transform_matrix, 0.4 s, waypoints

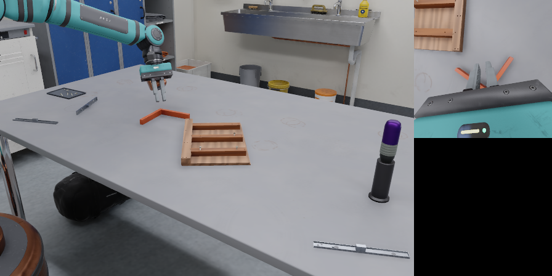R 777 -36 87, -10 -50 -86, -97 25 -3, 13. Base. Camera 204 -1262 526, 49 77 -41, 85 -53 -1
matrix: -0.236 -0.967 -0.101 0.777 -0.828 0.254 -0.500 -0.036 0.509 -0.034 -0.860 0.087; gripper: 0.013
base: 0.000 0.000 0.000

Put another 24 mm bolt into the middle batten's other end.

matrix: -0.237 -0.965 -0.111 0.777 -0.827 0.261 -0.498 -0.036 0.510 -0.026 -0.860 0.087
base: -0.003 0.007 0.000
